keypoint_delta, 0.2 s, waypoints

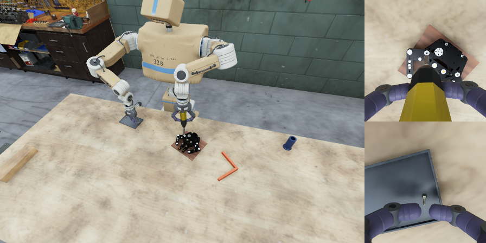R -368 896 826, 0 100 0, 71 0 -70, 8, tips 0 -13 130, 0 12 131. L -28 744 687, -2 100 -1, 100 2 -3, 28, tips 0 24 130, 0 -21 130. Base. Camera 916, -3 73 68, 100 5 0

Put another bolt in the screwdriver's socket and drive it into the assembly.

R500500500503500497497500503t500501500i500499500 L500503502485500501515501500t500484492i500523486 B500500500
